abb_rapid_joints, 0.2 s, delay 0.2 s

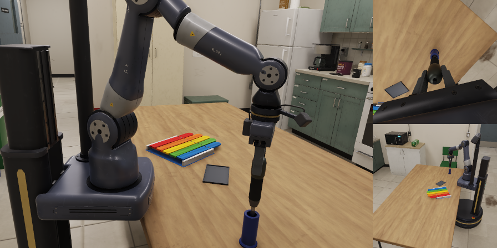R joints 23 24 89 0 66 0, 444 -166 227, 0 0 -100, -40 -92 0, 34. Torso joints 472. Base. Camera 234 -770 522, 5 95 -30, 100 -4 4
MoveAbsJ [23.4,24.0,89.4,-0.1,66.4,0.2], vmax, fine, tool0;
g_MoveTo 34.1;
Set_torso [471.7];
Set_base [0.0,0.0,0.0];

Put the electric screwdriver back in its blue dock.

MoveAbsJ [23.5,25.4,90.8,-0.1,63.6,0.2], vmax, fine, tool0;
g_MoveTo 0.1;
Set_base [0.1,0.0,0.0];
